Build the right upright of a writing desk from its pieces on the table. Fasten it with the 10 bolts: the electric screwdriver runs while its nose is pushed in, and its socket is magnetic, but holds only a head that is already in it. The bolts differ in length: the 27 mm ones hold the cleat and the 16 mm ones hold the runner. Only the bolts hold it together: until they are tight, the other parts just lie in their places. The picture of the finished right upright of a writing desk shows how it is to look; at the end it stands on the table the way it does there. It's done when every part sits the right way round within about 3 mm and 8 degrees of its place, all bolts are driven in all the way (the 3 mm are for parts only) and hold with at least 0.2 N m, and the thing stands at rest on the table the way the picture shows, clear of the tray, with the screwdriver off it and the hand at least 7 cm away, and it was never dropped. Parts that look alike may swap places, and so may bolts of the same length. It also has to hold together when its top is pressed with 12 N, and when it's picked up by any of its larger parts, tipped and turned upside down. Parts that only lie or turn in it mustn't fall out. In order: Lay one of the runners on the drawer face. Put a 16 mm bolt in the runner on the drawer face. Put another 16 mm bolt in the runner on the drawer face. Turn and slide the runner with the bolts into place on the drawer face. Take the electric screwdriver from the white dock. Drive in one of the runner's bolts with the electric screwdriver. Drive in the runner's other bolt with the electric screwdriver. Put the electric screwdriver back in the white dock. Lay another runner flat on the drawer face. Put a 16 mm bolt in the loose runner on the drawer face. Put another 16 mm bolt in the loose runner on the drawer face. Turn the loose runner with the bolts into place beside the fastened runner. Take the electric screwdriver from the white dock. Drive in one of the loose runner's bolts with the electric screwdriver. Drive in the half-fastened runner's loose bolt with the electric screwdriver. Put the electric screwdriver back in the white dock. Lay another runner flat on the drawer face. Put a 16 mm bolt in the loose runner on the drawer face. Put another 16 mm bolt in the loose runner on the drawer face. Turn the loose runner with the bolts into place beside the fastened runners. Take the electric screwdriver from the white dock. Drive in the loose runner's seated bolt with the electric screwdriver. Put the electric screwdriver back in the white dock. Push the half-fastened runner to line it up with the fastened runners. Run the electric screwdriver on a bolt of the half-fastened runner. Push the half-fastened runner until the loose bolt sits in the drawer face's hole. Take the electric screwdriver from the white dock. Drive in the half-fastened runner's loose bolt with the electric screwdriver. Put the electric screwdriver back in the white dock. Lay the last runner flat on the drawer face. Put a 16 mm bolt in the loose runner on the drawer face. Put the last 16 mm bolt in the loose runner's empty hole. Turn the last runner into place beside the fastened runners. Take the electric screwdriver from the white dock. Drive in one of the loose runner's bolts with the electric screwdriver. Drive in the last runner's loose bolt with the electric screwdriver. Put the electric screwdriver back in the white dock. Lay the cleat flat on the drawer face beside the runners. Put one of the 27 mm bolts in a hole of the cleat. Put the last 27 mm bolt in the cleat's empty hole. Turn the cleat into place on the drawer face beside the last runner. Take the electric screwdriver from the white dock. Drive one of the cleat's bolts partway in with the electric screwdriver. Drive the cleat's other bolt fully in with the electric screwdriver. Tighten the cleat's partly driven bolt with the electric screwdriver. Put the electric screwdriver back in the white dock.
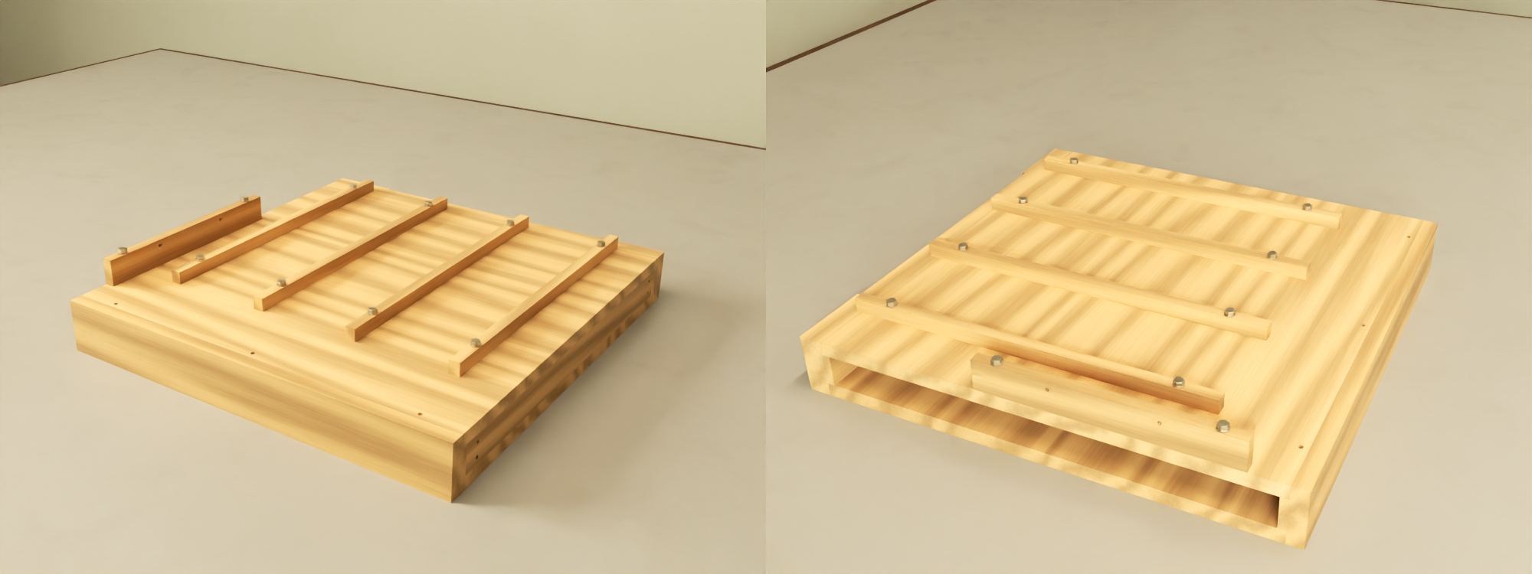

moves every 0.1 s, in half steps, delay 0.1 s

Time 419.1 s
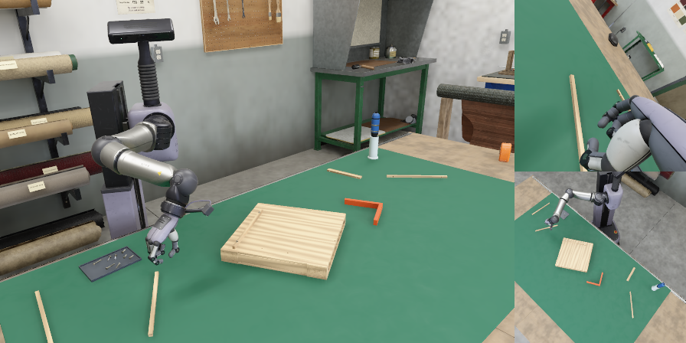C522 R439643464500600500441500419010t515523590i515555592m505537562r492534556e390588526

R537500516500426500500
R537498516500426500500
R535496515500426500500
R535496515501426498500
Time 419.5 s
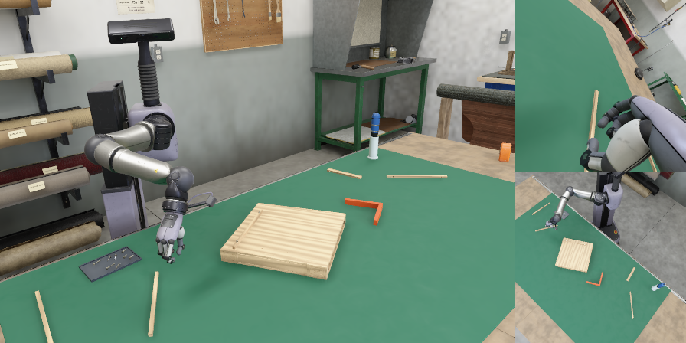C522 R445643467500600500477500403010t515523590i515555592m505537562r492534556e384587528

R536496513501426498500
R536496513499426498500
R536496513498424499500
R536496513498424499500
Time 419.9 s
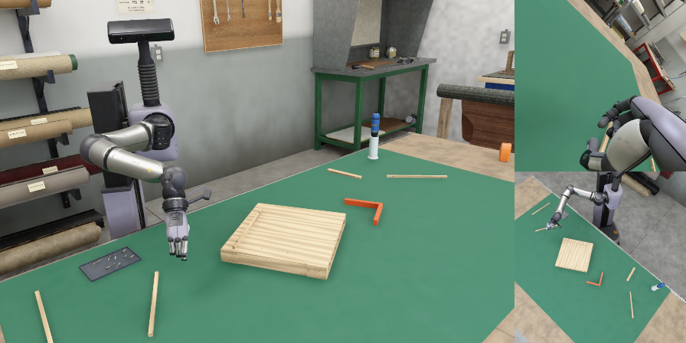C522 R450642469500600501518501402010t515523590i515555592m505537562r492534556e380588530

R536496513500426500500e494520500
R536494513500426500500
R538494514500426500500
R540496514498424499500
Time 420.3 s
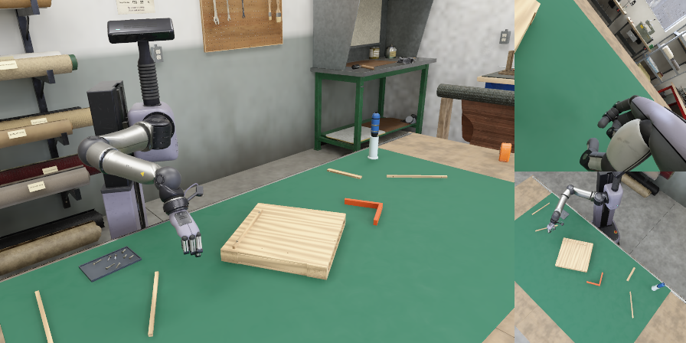C522 R456642471500600501555501417010t515523590i515555592m505537562r492534556e379590530

R540496514499424498500
R538496514499424498500
R538496514500426500500
R537496516500426500500
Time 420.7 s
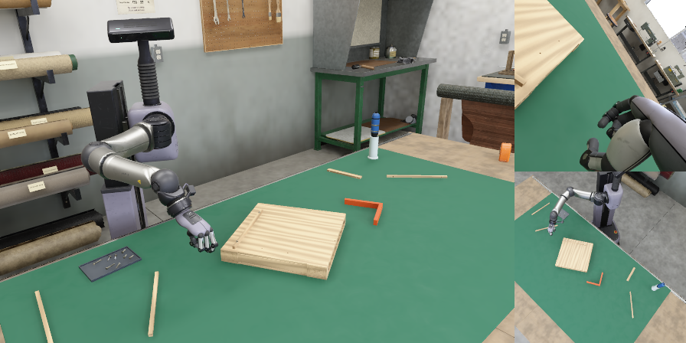C522 R462642473500600500584500446010t515523590i515555592m505537562r492534556e382594529

R538496514500424500500
R538496514498424499500
R538498512498426499500
R536498513498432499500
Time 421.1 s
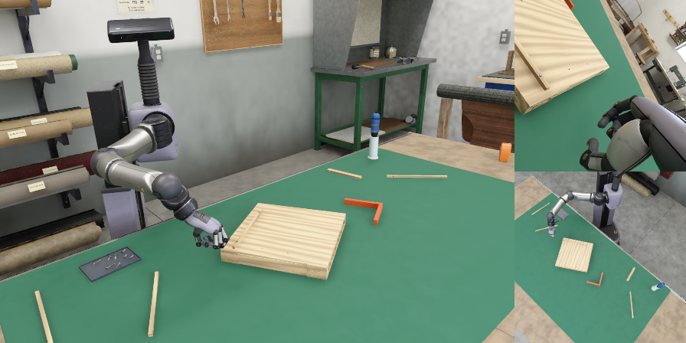C522 R467641475500600500599500483010t515523590i515555592m505537562r492534556e389598526

R528496511501448498500
R516496508501468498500
R507496504500484500500
hold
